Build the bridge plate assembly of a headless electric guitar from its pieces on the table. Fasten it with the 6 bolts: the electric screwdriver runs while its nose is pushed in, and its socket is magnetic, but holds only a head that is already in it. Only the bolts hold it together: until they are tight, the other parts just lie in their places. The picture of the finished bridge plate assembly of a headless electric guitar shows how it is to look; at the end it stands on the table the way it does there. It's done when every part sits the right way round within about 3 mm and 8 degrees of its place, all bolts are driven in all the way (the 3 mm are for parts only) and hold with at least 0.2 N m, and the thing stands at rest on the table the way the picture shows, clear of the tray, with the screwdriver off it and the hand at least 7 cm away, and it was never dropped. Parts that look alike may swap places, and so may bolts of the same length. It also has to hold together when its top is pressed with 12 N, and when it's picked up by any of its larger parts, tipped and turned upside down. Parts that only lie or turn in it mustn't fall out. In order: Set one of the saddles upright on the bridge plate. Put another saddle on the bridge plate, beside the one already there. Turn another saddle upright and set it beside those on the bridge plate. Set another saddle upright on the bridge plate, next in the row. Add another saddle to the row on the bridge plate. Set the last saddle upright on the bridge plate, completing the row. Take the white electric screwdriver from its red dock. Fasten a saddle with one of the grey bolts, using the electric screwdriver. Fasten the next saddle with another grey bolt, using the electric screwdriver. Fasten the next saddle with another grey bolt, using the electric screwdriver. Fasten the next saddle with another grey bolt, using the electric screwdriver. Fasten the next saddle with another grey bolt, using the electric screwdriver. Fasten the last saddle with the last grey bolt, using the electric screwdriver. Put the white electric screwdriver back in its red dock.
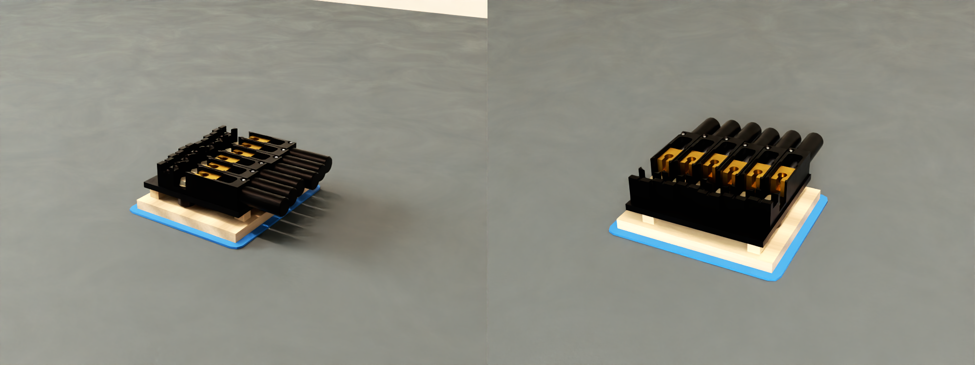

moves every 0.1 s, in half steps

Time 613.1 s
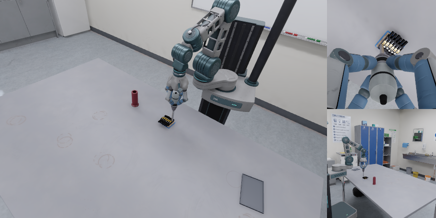C542 R527653435500600500428500570026t500477655i524500655m500522654r477500654e574551477

Ri464496476m503471482r533496479
Ri464496476m503471482r533496479
Ri464496476m503471482r533496479
Ri464496476m503471482r533496479
Ri464496476m503471482r533496479
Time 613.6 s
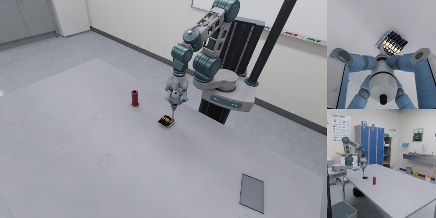C542 R527653435500600500428500570026t500477655i524500655m500522654r477500654e574551477

Ri464496476m503471482r533496479
Ri464496476m503471482r533496479
Ri464496476m503471481r533496479
Ri464496476m503471481r533496479
Ri464496476m503471482r533496479
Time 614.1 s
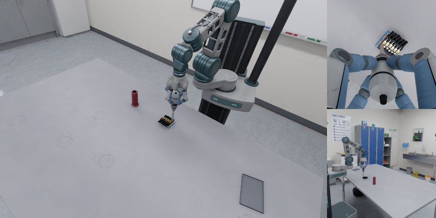C542 R527653435500600500428501570026t500477655i524500655m500522654r477500654e574551477

Ri464496476m503471482r533496479
Ri464496476m503471482r533496479
Ri465496476m503471481r533496479
Ri465496476m503471481r533496479
Ri464496476m503471481r533496479
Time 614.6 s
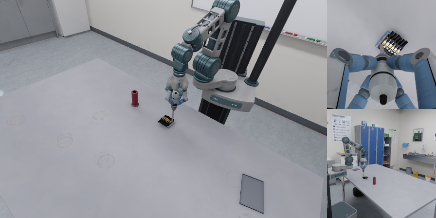C542 R527653435500600500428500570026t500477655i524500654m500522654r477500654e574551477

Ri464496476m503471481r533496479
Ri465496476m503471482r533496479
Ri465496476m503471482r533496479
Ri465496476m503471481r533496479
Ri465496476m503471481r533496479
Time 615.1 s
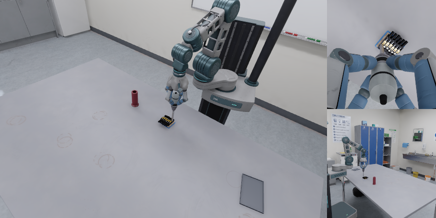C542 R527653435500600500428500570026t500477655i524500654m500522654r477500654e574551477

Ri465496476m503471481r533496479
Ri465496476m503471481r533496479
Ri465496476m503471481r533496479
Ri465496476m503471481r533496479
Ri465496476m503471481r533496479
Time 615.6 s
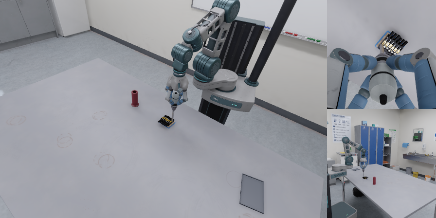C542 R527653435500600500428501570026t500477655i524500654m500522654r477500654e574551477

Ri465496476m503471481r533496479
Ri465496476m503471481r533496479
Ri465496476m503471481r533496479
Ri465496476m503471481r533496479
Ri465496476m503471481r533496479
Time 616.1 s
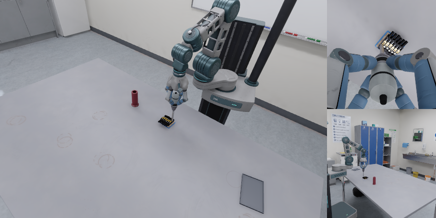C542 R527653435500600500428501570026t500477655i524500654m500522654r477500654e574551477

Ri465496476m503471481r533496479
Ri465496476m503471481r533496479
Ri465496476m503471481r533496479
Ri465496476m503471481r533496479
Ri465496476m503471481r533496479
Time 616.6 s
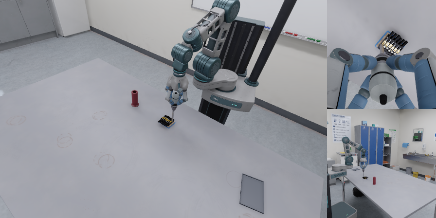C542 R527653435500600500428501570026t500477655i524500654m500522654r477500654e574551477

Ri465496476m503471481r533496479
R500494500i465496476m503471481r533496479
R500484500i465496476m503471481r533496479
R496470504i465496476m503471481r533496479
R484452512i465496476m503471481r533496479
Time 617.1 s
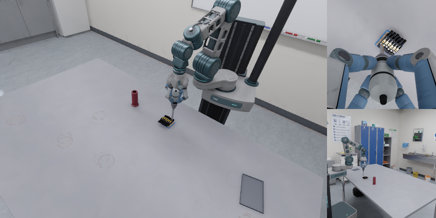C542 R526649436500600500428500570026t500477655i524500654m500522654r477500654e575552478

R468442523i465496476m503471481r533496479
R450442533i465496476m503471481r533496479
R441444541i465496476m503471481r533496479
R438446544i465496476m503471481r533496479
R437448545i465496476m503471481r533496478
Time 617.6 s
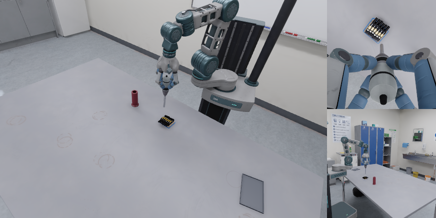C542 R512634446500600499428501570026t500477655i524500654m500522654r477500654e573551481

R434452545i465496476m503471481r533496479
R433458547i465496476m503471481r532496479
R428466548i465496476m503471481r532496479
R427476550i465496476m503471481r533496479
R424486550i465496476m503471481r533496479e442502509
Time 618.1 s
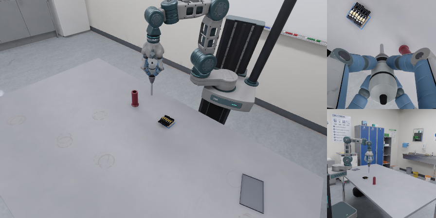C542 R495625457501600499428501570026t500477655i524500654m500522654r477500654e562551481

R423494551i465496476m503471481r532496479
R423502554i465496476m503471481r532496479
R426508551i465496476m503471481r532496479
R431510548i465496476m503471481r532496479
R441510543i465496476m503471481r532496479
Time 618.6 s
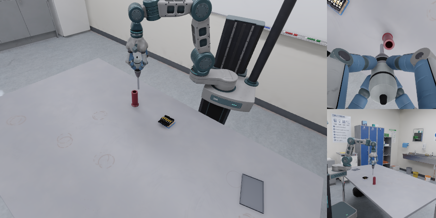C542 R475626471501600500428501570026t500477655i524500654m500522654r477500654e545553483

R459506530i465496476m503471481r532496479
R475502515i465496476m503471481r532496479
R490498505i465496476m503471481r532496479
Ri465496476m503471481r532496479
Ri465496476m503471481r532496479
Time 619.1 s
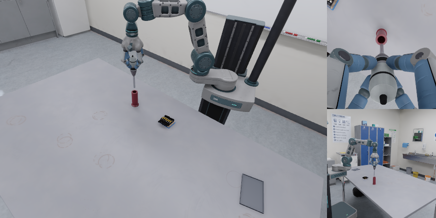C542 R468627476500600500428500570026t500477655i524500654m500522654r477500654e540555484

Ri465496476m503471481r532496479
Ri465496476m503471481r532496478
Ri465496476m503471481r532496478
Ri465496476m503471481r532496479
Ri465496476m503471481r532496479
Ri465496476m503471481r532496479
Ri465496476m503471481r532496479
Ri465497476m503471481r532496479
Ri465497476m503471481r532496479
Ri465497476m503471481r532496479
Ri465497476m503471481r532496479
Ri465497476m503471481r532496479
Ri465497476m503471481r532496479
Ri465497476m503471481r532496479
Ri465497476m503471481r532496479
Ri465497476m503471481r532496479
Ri465497476m503471481r532496479
Ri465497476m503471481r532496479
Ri465497476m503471481r532496479
Ri465497476m503471481r532496479
Ri465497476m503471481r532496479
Ri465497476m503471481r532496479
Ri465497476m503471481r532496479
R501506493i465497476m503471481r532496479
R505516486499500501500i465497476m503471481r532496479
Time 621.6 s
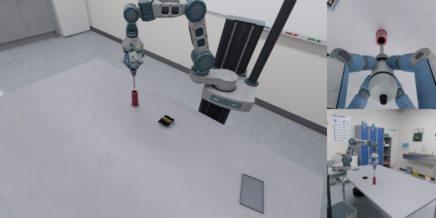C542 R468628475500600500428500570026t500477655i524500654m500522654r477500654e540555484

R505520486i465497476m503471481r532496479
R504520493i465497476m503471481r532496479
R501520499i465497476m503471481r532496479
R500518500i465497476m503470481r532496479
R500522500i465497476m503470481r532496479
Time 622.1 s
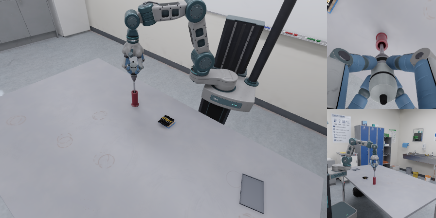C542 R469634473500600499428500570026t500477655i524500654m500522654r477500654e540555483

R501530499i465497476m503471481r532496479
R501540499i465497476m503471481r532496479
R500550500i465497476m503470481r532496479
R500554500t501519489i465497476m503470481r532496479
R500554500i465497476m503470481r532496479
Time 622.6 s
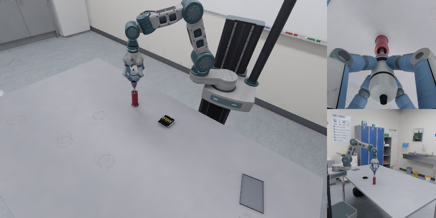C542 R469648473500600499428501570026t500477654i524500654m500522654r477500654e537557483

R501546499i465497476m503470481r532496479
R501536499t501519490i465497476m503470481r532497479
R500520500t501519490i465497476m503470481r532497479
Rt501519490i465497476m503470481r532497479
Rt501519490i465497476m503470481r532497479
Rt501519490i465497476m503470481r532497479
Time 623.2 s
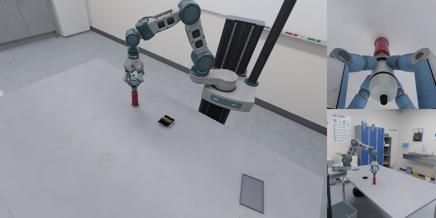C542 R469655473500600499428500570026t500477654i524500654m500522654r477500654e534558482

Rt501519490i465497476m503470481r532497479
Rt501519490i465497476m503470481r532497479
Rt501519490i465497476m503470481r532497479
Rt501519490i465497476m503470481r532497479
R501500499t501519490i465497476m503470481r532497479
R501502499t501519490i465497476m503470481r532497479
R500504500t501519490i465497476m503470481r532497479
R500506500t501519490i465497476m503470481r532497479
R501506501t501519490i465497476m503470481r532497479
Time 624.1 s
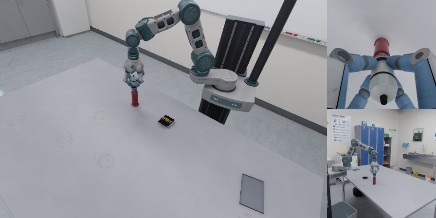C542 R469656472499600499428500570026t500477654i524500654m500522654r477500654e533558482

R501506501t501519490i465497476m503470481r532497479
R500506500t501519490i465497476m503470481r532497479
R500506500t501519490i465497476m503470481r532497479
Rt501519490i465497476m503470481r532497479
R501500499t501519490i465497476m503470481r532497479
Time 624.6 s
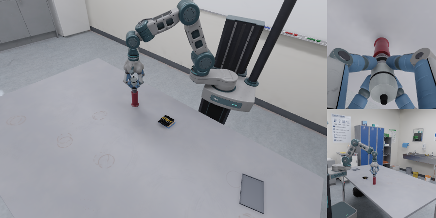C542 R469657473500600499429500570026t500477654i524500654m500522654r477500654e533559482

Rt501519490i465497476m503470481r532497479
Rt501519490i465497476m503470481r532497479
Rt501519490i465497476m503470481r532497479
Rt501519490i465497476m503470481r532497479
Rt501519490i465497476m503470481r532497479
Rt501519490i465497476m503470481r532497479
Rt501518491i466497478m503471482r531497481
R501502499t500509496i482498491m502485493r516498492
Rt500499500i501500500m500501500r499500500
Rt500498500i502500500m500502500r498500500
Rt500496500i504500500m500504500r496500500
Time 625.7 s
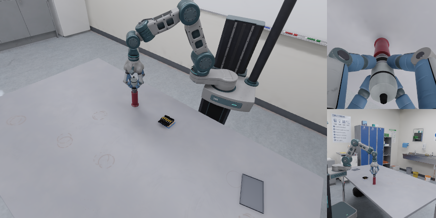C542 R469657473499600499428500570030t500475655i526500655m500524655r475500655e533558482

Rt500487501i513500501m500513501r487500501
R500502500t500472502i529500502m500530502r470500502
Rt500466502i535500502m500537502r464500502
Rt500475501i526500501m500527501r474500501
hold
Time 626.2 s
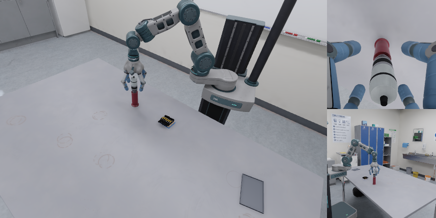C542 R469658472499600499428500570100t500440657i559500658m500559657r441500657e533559482

Rt500496500m500505500r495500500
hold
Rt500499500
R500490500i501500500e503498508
R500478500
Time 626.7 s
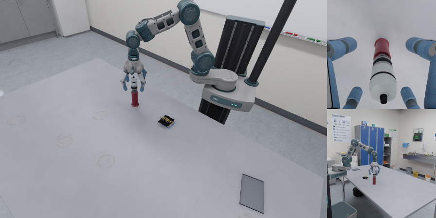C542 R469656472499600499428500570109t500436657i564500657m500564657r436500657e533558482

R500458503
R500440500
R501430499
R500430500
R500430500501500499500
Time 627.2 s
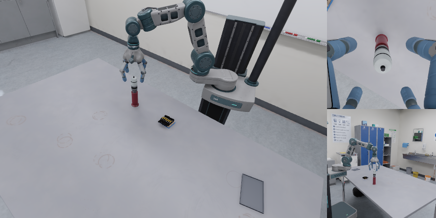C542 R469640473499600499428500570109t500436657i564500657m500564657r436500657e538556483

R499430499
R500440500
R499456501
R499474501
R500490500
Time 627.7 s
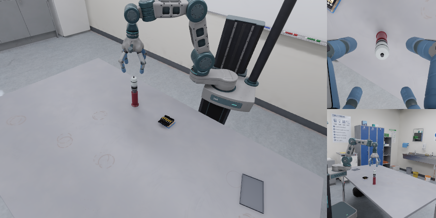C542 R469627473499600500428500570109t500436657i564500657m500564657r436500657e540555483

hold
hold
hold
hold
hold
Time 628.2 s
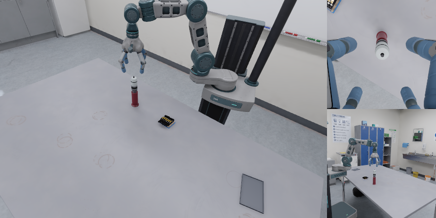C542 R469628473500600500428500570109t500436657i564500657m500564657r436500657e540555483

hold
hold
hold
hold
hold
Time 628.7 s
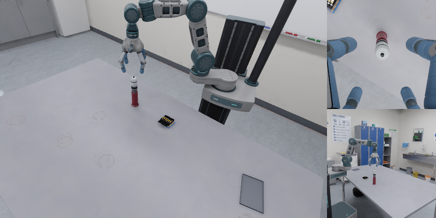C542 R469628473500600500428500570109t500436657i564500657m500564657r436500657e540555483

done
